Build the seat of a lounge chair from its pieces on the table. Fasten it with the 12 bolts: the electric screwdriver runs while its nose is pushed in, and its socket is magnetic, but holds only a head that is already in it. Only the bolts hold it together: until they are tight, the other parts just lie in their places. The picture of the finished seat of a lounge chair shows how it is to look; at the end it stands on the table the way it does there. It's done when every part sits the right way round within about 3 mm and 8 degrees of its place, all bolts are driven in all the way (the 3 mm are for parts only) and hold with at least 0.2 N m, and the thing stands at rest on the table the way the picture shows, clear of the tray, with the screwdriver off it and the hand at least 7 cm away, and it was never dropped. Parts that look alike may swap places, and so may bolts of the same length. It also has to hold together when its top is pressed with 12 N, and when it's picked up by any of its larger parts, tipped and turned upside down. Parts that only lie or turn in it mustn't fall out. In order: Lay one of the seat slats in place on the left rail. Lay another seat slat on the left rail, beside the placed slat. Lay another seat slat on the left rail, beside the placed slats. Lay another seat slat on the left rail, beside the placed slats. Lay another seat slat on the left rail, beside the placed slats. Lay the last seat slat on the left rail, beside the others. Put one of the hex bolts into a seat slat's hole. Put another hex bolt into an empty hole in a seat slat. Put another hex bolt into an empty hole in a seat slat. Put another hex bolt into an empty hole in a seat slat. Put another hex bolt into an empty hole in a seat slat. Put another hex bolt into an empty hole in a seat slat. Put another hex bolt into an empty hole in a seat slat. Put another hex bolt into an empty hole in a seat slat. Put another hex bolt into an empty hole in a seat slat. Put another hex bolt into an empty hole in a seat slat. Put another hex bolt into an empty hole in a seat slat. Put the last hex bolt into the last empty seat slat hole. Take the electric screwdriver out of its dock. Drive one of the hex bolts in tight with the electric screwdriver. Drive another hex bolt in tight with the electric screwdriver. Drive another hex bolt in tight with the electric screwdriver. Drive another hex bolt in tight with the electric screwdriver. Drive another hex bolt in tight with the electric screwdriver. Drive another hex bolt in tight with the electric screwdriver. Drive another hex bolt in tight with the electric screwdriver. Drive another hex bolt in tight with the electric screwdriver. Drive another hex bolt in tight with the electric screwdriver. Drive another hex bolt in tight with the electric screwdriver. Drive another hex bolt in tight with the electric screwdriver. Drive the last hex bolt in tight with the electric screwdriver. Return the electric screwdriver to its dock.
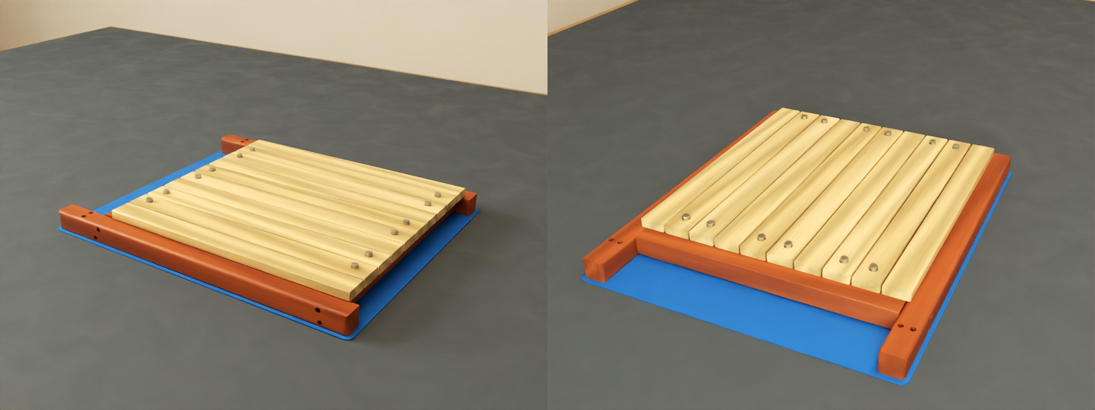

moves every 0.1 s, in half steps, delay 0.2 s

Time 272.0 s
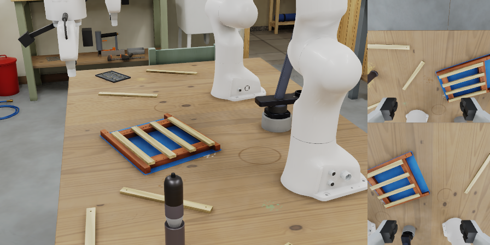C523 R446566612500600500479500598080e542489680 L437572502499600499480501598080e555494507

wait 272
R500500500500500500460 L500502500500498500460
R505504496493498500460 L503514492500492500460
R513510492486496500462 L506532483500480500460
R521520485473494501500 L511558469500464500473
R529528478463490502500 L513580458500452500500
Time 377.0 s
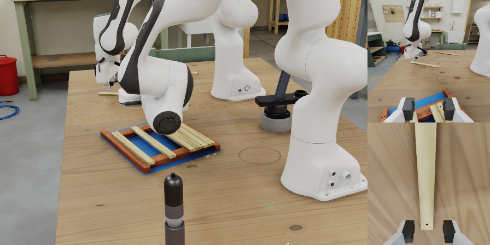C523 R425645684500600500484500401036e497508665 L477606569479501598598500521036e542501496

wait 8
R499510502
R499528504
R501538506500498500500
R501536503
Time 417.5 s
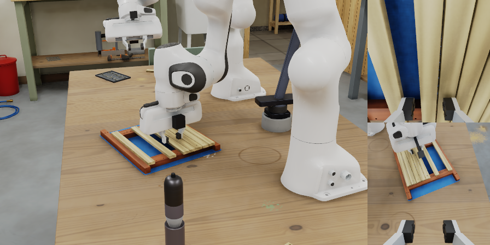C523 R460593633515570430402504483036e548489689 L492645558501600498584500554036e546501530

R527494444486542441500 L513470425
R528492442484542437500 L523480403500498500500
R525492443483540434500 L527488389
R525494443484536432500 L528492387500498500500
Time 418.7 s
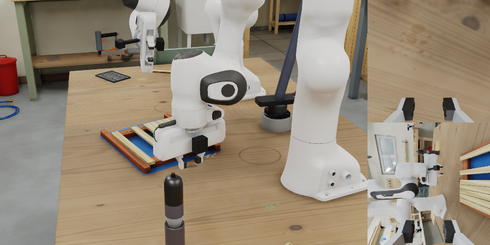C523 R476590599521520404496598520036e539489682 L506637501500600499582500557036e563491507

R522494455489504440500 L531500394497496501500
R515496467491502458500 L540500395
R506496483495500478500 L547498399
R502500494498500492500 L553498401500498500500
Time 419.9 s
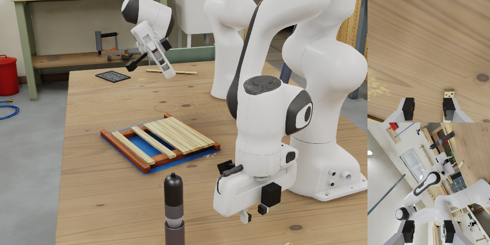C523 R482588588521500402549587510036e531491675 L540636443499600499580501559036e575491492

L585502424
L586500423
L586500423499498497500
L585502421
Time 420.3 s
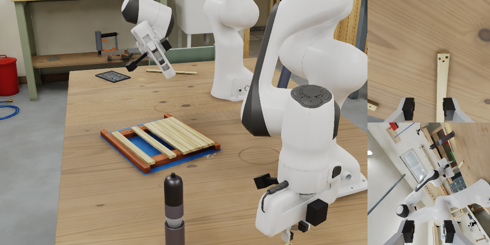C523 R482588588521500402549587510036e531491675 L558636428499600500580501561036e576492489

L585508424499496497500
L586516427
L575526437e466534435
L559536450
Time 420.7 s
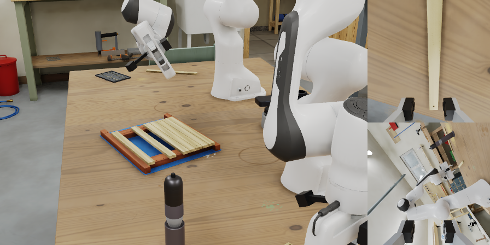C523 R482588588521500402549587510036e531491675 L576637413500600500579500562036e570495481

L531536470
L513530487
L499518497
L498508499500498500500
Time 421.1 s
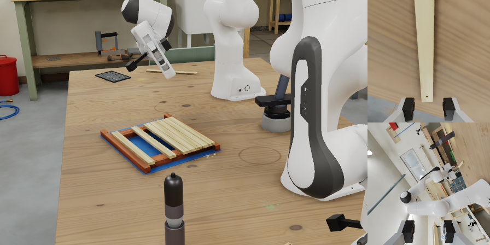C523 R482588588521500402549587510036e531491675 L587643404500600500578500562036e566502468

hold
hold
hold
L500500500
hold
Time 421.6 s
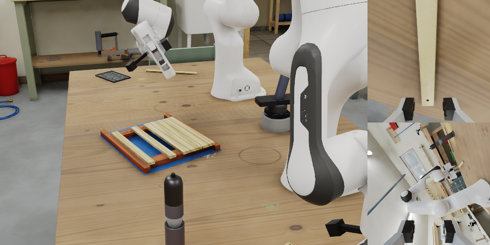C523 R482588588521500402549587510036e531491675 L587645404500600500578500563036e565503466

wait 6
L499504502
L496514502
L496526502
L497534501500498500500
L499532502
L500522500
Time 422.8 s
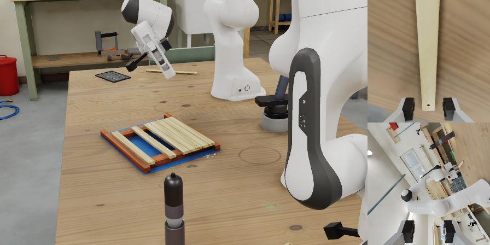C523 R482588588521500402549587510036e531491675 L586648404500600500578500563036e564505464

L500510500
hold
hold
hold
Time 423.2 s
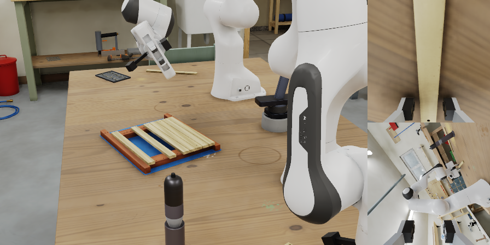C523 R482588588521500402549587510036e531491675 L586653404500600500577500563036e563508460

hold
L500500500500500500464e522496495
hold
hold
L498500499
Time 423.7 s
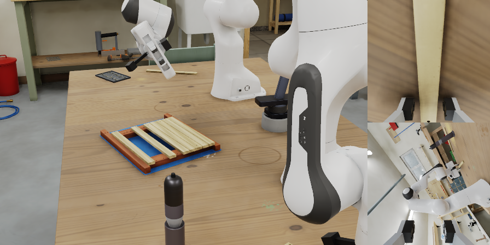C523 R482588587521500402549587511036e531491675 L586653404500600500577500563036e565508459

hold
L500500500
hold
hold
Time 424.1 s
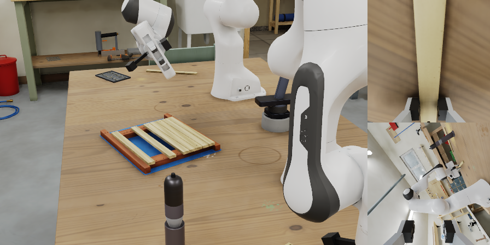C523 R482588588521500402549587510036e531491675 L586653404500600500577500563021e566508459

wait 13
L500494500
L498486499
L494470501502498501500
L491456506506494502500
L473442523513486502500
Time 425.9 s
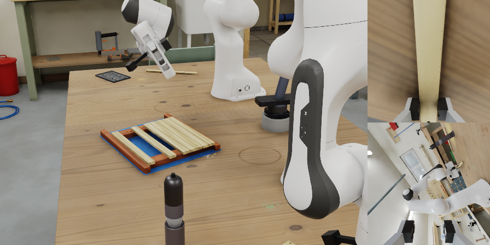C523 R482588588521500402549587511036e531491675 L586651404500600500577500564021e566507460

L452438545519480503500
L435442560522478503500
L428452570525478502500
L423460574526478500500
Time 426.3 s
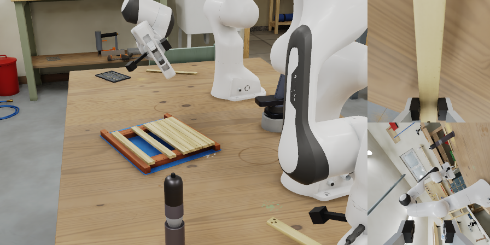C523 R482588588521500402549587511036e531491675 L579639410498600510569495572021e567499472

L423464574526478500500
L423466574526478500500
L422466576524478499500
L419466576525478498500
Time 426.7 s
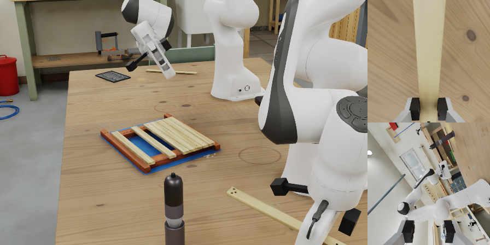C523 R482588588522500402549587511036e531491675 L563631425495596526557482580021e576492486

L419468576525480498500
L421470577527480496500
L421470577527480496500
L422470576527480496500
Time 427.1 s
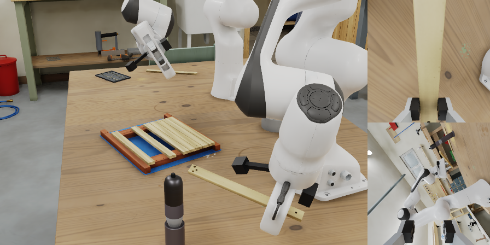C523 R482588588522500402549587511036e531491675 L547625440492591541543466584021e583490493

L424468577527480496500
L426468581528480494500
L431468584529480492500
L433470588527482491500
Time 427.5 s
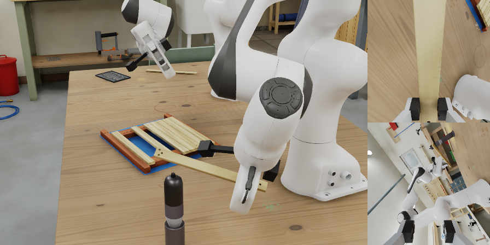C523 R482588588521500402549587510036e531491675 L531619456489583555528450582021e584490496

L439470589527482491500
L444472593527484491500
L449470593527484491500
L454470599528484490500
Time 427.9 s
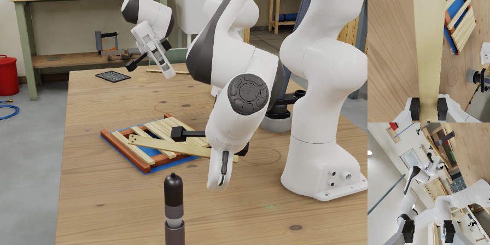C523 R482588588521500402549587511036e531491675 L518613474486572568513433573021e584489498

L461470601529484488500
L467470602528486487500
L474468602528486487500
L476470603528486487500
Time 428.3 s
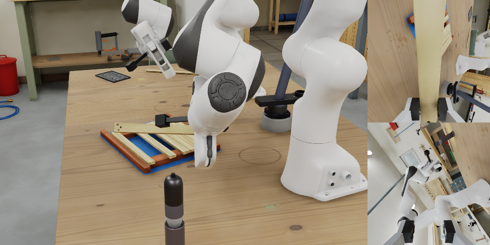C523 R482588588521500402549587510036e531491675 L509607495484559579499420560021e585489501

L474472605528486487500
L475470608529488485500
L478466607529490485500
L479468606527490484500
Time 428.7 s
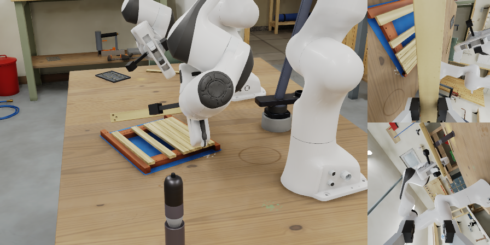C523 R482588588521500402549587510036e531491675 L504601517482545587484411543021e588489503

L479470606527492484500
L477470605529492485500
L476470603529492485500
L476470603528494483500
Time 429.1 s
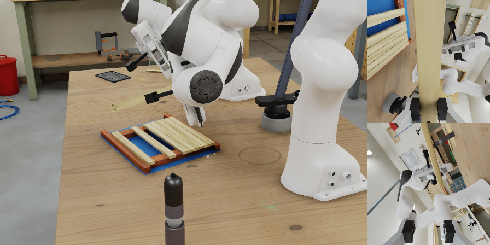C523 R482588588521500402549587511036e531491675 L500595539481530594471407524021e587489504

L477470605528494483500
L477472605528496483500
L478474603527496484500
L483484589520498487500
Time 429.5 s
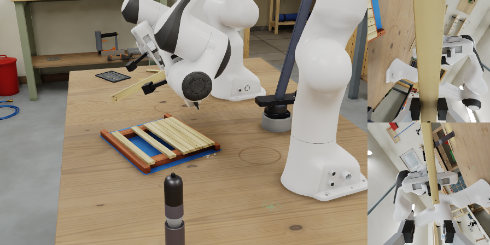C523 R482588588521500402549587511036e531491675 L495588560480513597459409504021e581489507

L487494571514498490500
L490500548508498495500
L493502533
L495502518500498500500
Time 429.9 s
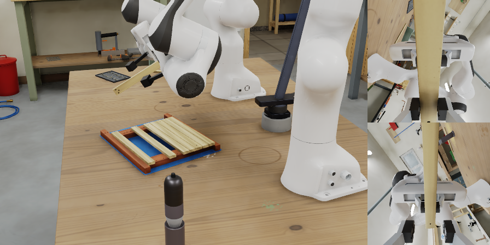C523 R482588588521500402549587511036e531491675 L492586577480502598451413492021e574490511

hold
hold
hold
hold
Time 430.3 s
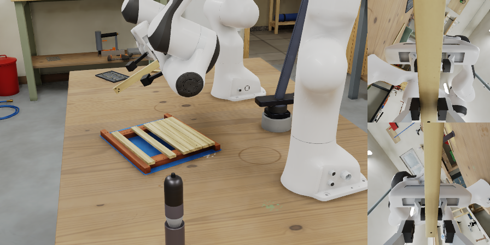C523 R482588588521500402549587510036e531491675 L491586581479502598451413491021e572490512

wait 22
R501502496
R504504491
R507506478
R510506471
R509504468
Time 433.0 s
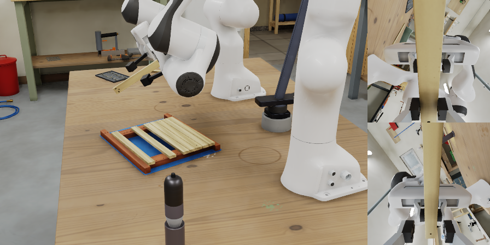C523 R483589587521500402549587510036e531491675 L491586581479502598451413491021e572490512

R508502474
R504500483
R502500489
L499500502
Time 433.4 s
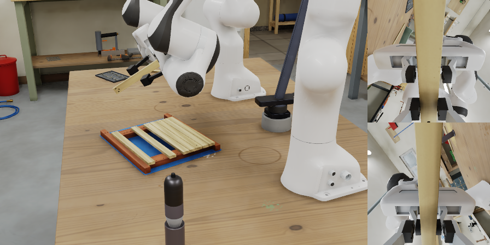C523 R484589581522500402549587510036e529492672 L491586581479502598451413491021e572490512

hold
L500500500
hold
R500500500500500500464
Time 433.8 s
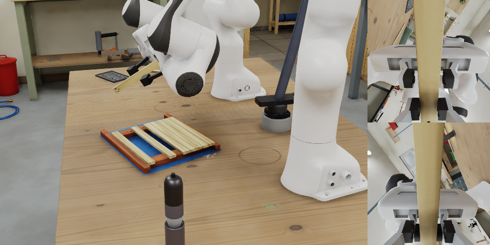C523 R484589579522500402549587511036e529492671 L491586581479502598451413491021e571490512

hold
hold
hold
hold
hold
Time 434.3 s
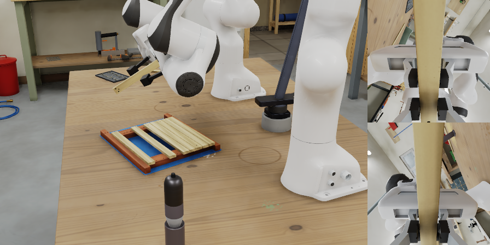C523 R484589579521500402549587510022e529492671 L491586581479502598451413491021e572490512

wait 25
L500500500500500500515
hold
hold
hold
hold
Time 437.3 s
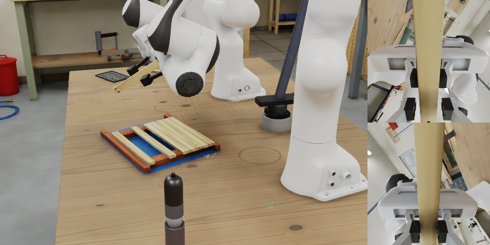C523 R485589579522500402549587511021e529492671 L491586581479502598451413491036e572490512

L502500494
L504500483
L507500467
L512500453497500501500
R501506496506502499500 L508504433485500497500
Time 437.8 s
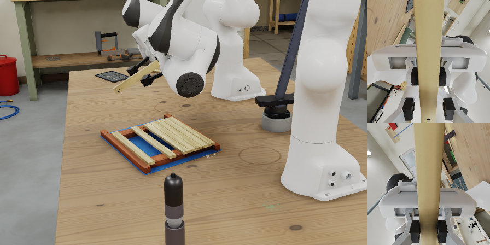C523 R485589579522500402549587511021e529492671 L491586579479502598451413491036e572490512

R502514487514504497500 L501508417473500494500
R503526478527508496500 L494510407465500491500
R502538471538514496500 L486514405461500491500
R503546466544516495500 L481516404459502493500
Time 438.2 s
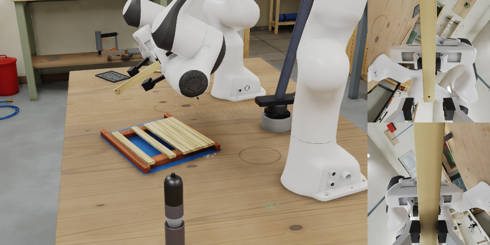C523 R485591578520504402550585514021e530492671 L493587566479511597449414499036e580489508

R504546464547516495500 L481518404459502493500
R505548467549516494500 L482518403458500492500
R505546467548518496500 L479518400458500492500
R505550467548518496500 L479518400459500493500
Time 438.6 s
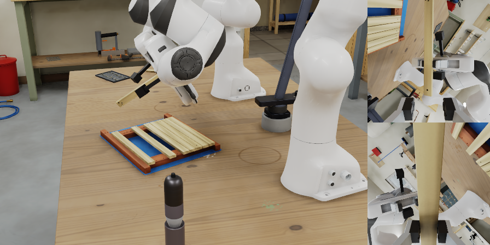C523 R485600572512531406556576532021e533492669 L490590546481539590444420522036e587489506

R505550470549516494500 L480516406461500494500
R504552472549516494500 L485512424468500494500
R503552473547516495500 L490510446477500495500
R504548476543514497500 L494508470487500498500
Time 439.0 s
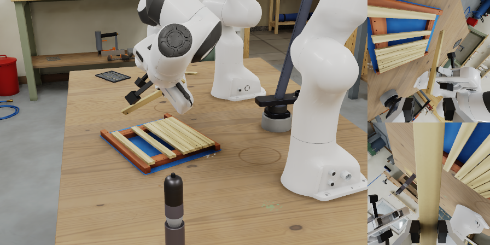C523 R486610565505561421564559549021e531494660 L486593526484563576440433543036e588489506

R501540479534512499500
R500534481530510498500 L498500499
R501532484527510499500e508516462
R501532484527510499500
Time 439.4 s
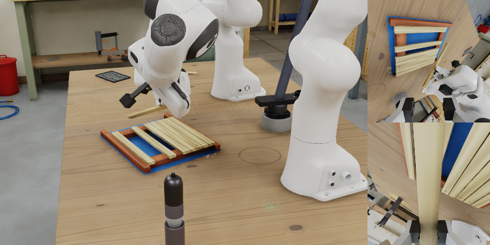C523 R487620561502582443571539558021e527499650 L485594518485571569439439550036e587489507

R501532484527510499500e529518459
R502538487533510497500 L500500500
R504544486538512496500
R504552491544514495500
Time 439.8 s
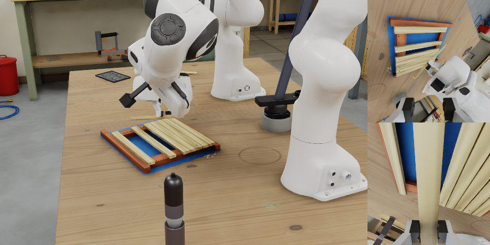C523 R487627557501592461577524560021e530503642 L485594518485571569439439550036e587489507

R505554496543514497500
R502548501533510497500
R498536503
R496522502
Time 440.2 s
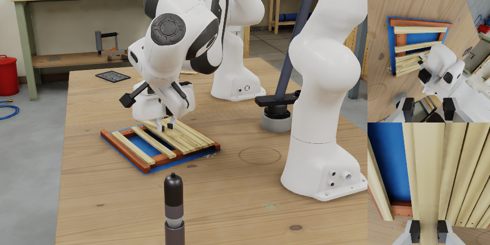C523 R488637555502599490583504556021e536510631 L485594518485571569439439550036e587489507

R499508502500500500500
hold
R500500500
hold
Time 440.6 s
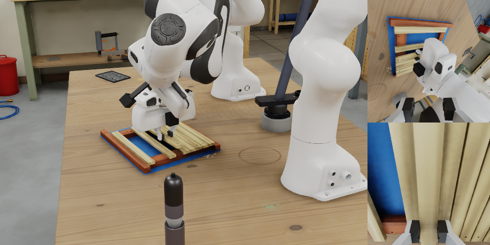C523 R488642556503600497584500555021e537513627 L485594518485571569439439550036e587489507

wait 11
R498502499
R497508501
R497514501
R500516500
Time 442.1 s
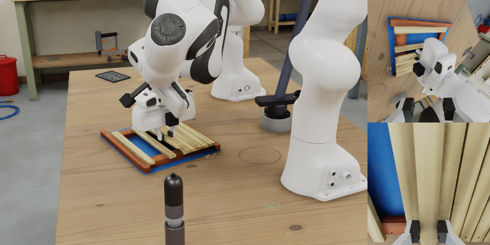C523 R488642555503600497584500555021e537514627 L485594518485571569439439550036e587489507

R500512500
R500510500
hold
R500504500
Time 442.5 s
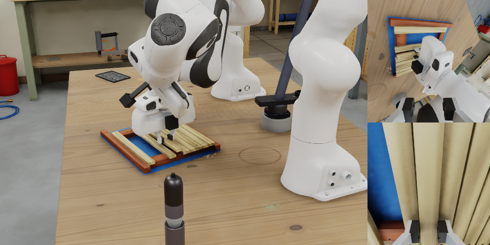C523 R488645556503600497584499555021e536515625 L485594518485571569439439550036e587489507

hold
hold
hold
hold
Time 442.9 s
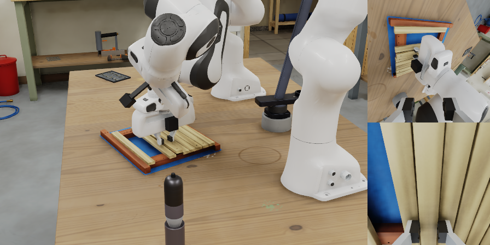C523 R487646556503600497584499555021e536516625 L485594518485571569439439550036e587489507

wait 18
R500500500500500500515
R500500500500500500504
hold
hold
hold
hold
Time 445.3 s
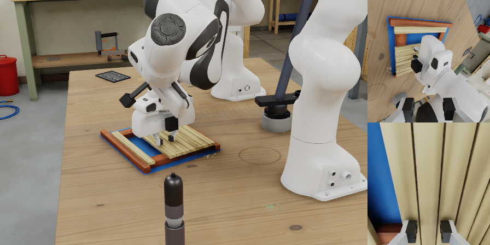C523 R487646556503600497584499555025e536516625 L485594518485571569439439550036e587489507

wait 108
R500496500 L507502493498500499500
R500488500 L518506480496502499500
R500478500493488500511 L534514462492506497500
R498470503479466499500 L553522444489510498500
R493466510468448501500 L566526431487512498500
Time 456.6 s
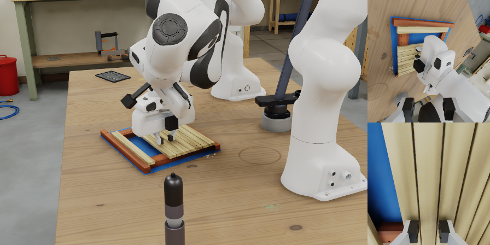C523 R487645556503600497584499555025e536515625 L486595516486572568439440552036e588489507

R492464516465442503500 L571526424485514497500
R492468519465444506500e440470559 L570526426485514497500
R491472518468448508500 L565528433485512497500
R491474518470452509500 L559528438485512497500
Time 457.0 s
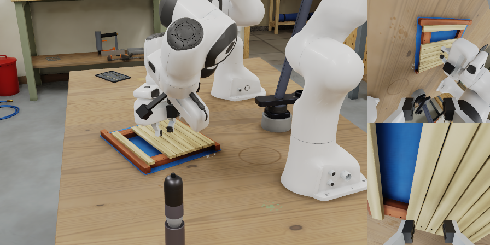C523 R487639557505598479562513577036e529509634 L499599503492578562443445561036e593489507

R492476516472456510500 L555526441488510497500
R489478517471460512500 L553522444488510497500
R492480516472462513500 L550520445487510498500
R492480516472464513500 L546520444488510500500
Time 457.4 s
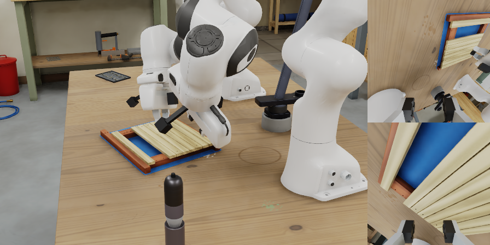C523 R485633561509591460529536589036e519505645 L512605490497584555448452571036e597490508

R493482514472464513500 L543522442488510500500
R492484516473464516500 L542524439488510500500
R491480518470464521500 L541524434487510498500
R491478518467464521500 L541526426487510498500
